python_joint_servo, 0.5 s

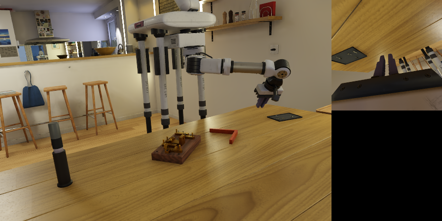R joints 42 92 -96 88 -56 101 72, 681 56 110, -57 16 -81, -38 -92 8, 10. Torso joints 597. Base. Camera 1423 -922 399, -84 49 -24, 52 85 -7
arm.servo_j([0.726, 1.606, -1.677, 1.531, -0.972, 1.766, 1.248])
arm.gripper.move(0.010)
torso.move(0.597)
base.move(0.000, 0.000, 0.000)

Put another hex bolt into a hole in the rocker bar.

arm.servo_j([0.353, 1.538, -1.735, 1.166, -0.772, 1.906, 1.187])
torso.move(0.594)
